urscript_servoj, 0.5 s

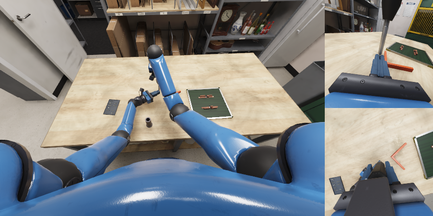R joints -23 46 79 -12 -108 27, 679 -8 249, 34 -7 -94, -17 -99 1, 37. L joints -3 24 52 95 -57 76, 670 -1 80, 50 -86 -7, -86 -50 0, 1. Torso joints 623. Base. Camera 99 -4 773, 52 -3 -86, -6 -100 0
servoj([-0.4016, 0.8102, 1.3841, -0.2014, -1.8907, 0.4770]) # right
rq_move(154) # right
servoj([-0.0485, 0.4130, 0.9114, 1.6558, -0.9968, 1.3188]) # left
rq_move(252) # left
set_torso([0.623])
set_base([0.000, 0.000, 0.0000])

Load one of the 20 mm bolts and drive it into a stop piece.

servoj([-0.3998, 0.8065, 1.3817, -0.1936, -1.8868, 0.4800]) # right
rq_move(181) # right
servoj([-0.0487, 0.4104, 0.9195, 1.6625, -0.9982, 1.3191]) # left
rq_move(254) # left
set_base([0.000, 0.000, -0.0001])
